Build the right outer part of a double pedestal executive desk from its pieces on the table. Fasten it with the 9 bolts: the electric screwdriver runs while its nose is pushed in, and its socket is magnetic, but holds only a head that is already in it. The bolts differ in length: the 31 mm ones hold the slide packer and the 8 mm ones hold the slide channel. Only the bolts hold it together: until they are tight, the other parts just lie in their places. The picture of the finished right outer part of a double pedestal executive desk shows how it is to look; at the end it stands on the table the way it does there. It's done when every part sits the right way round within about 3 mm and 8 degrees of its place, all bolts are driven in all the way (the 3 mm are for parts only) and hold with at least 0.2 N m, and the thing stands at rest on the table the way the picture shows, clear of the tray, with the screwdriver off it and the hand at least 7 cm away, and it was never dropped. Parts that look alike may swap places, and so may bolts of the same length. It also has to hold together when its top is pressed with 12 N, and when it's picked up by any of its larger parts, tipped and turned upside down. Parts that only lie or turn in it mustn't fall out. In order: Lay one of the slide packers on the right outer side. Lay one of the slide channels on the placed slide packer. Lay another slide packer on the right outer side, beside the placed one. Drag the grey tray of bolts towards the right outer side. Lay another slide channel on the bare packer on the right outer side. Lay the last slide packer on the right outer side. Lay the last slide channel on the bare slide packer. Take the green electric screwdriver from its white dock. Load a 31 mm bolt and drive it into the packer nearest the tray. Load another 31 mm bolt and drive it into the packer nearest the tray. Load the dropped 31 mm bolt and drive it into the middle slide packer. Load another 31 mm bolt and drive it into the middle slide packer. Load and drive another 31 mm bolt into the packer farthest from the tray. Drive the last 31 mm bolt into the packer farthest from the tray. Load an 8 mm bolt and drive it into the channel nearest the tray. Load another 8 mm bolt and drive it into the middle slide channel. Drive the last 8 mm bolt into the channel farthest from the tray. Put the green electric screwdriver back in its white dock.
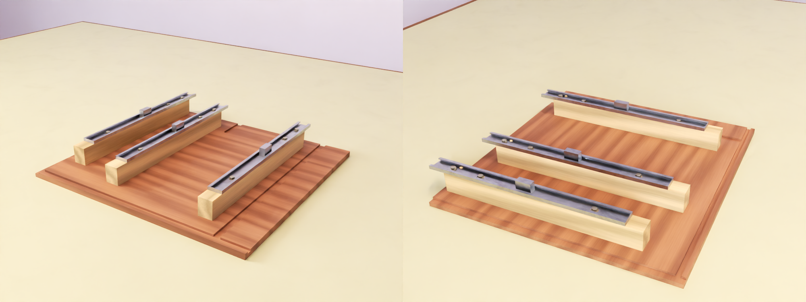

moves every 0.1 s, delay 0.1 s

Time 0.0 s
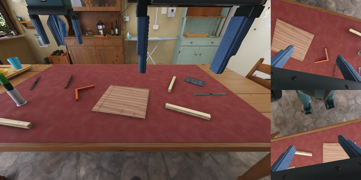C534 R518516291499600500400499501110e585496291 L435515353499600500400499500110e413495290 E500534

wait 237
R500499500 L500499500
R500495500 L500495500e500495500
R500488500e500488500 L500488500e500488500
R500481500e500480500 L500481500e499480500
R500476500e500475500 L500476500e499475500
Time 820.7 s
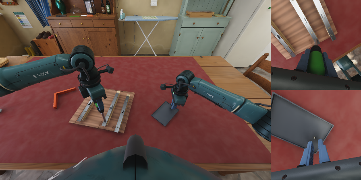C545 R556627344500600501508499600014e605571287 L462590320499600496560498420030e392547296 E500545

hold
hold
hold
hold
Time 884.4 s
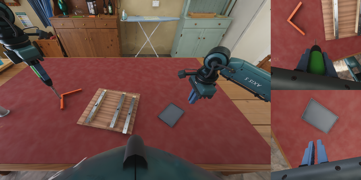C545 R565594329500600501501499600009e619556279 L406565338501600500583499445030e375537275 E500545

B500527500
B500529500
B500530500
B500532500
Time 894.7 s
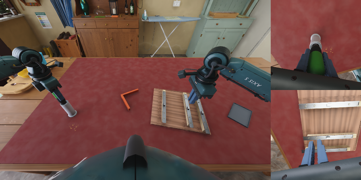C545 R565594329500600501501499600009e619556279 L406597338501600499583499444030e373546270 E500545

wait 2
L500501500
L500504500
L500506500
L500505500
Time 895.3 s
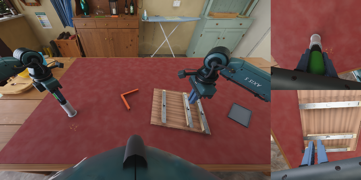C545 R565594329500600501501499600009e619556279 L406598338501600500583499444030e373546270 E500545

L500503499
L500502499
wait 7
L500503499499500500526e501506500
hold
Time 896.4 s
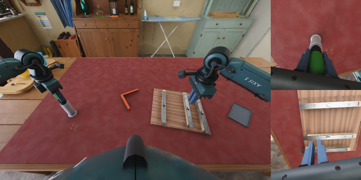C545 R565594329500600501501499600009e619556279 L406599338501600500583499444030e373547270 E500545

hold
hold
hold
hold
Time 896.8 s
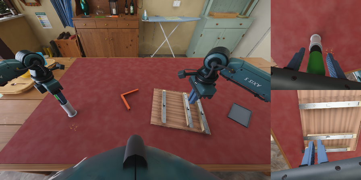C545 R565595329500600501501499600009e619556279 L406600338501600499583499444056e373548270 E500545

L500499500
L500496500
L501491500
L500484500
L500478500
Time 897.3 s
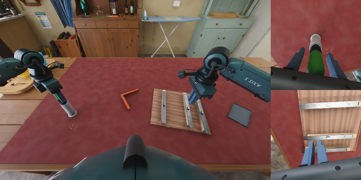C545 R565595329500600501501499600009e619556279 L406597338501600499583499444056e373547270 E500545

L500472500
L500468500
L500466500
L500468500
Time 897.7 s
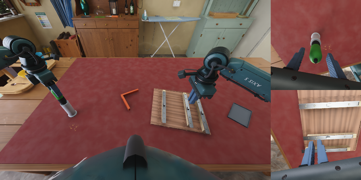C545 R565595329500600501501499600009e619556279 L406584338501600500583499444056e373544272 E500545

L500473500
L500478500
L500485500
L500492500
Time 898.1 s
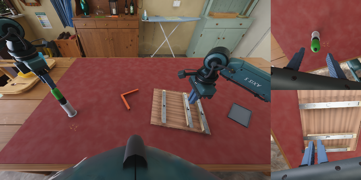C545 R565595329500600501501499600009e619556279 L406573338501600499583499445056e374541274 E500545

L500497500
hold
hold
hold
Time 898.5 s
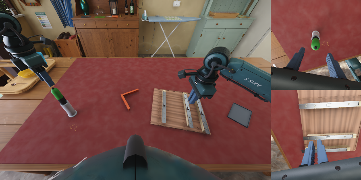C545 R565595329500600501501499600009e619556279 L406571338501600499583499445056e374541274 E500545

hold
hold
hold
hold
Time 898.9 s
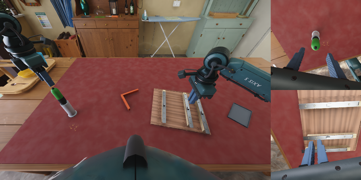C545 R565595329500600501501499600009e619556279 L406571338501600499583499445056e374541274 E500545

hold
hold
hold
hold
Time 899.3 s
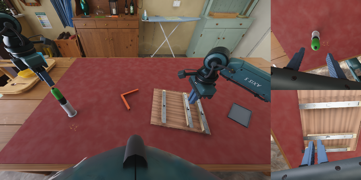C545 R565595329500600501501499600009e619556279 L406571338501600499583499445056e374541274 E500545

done
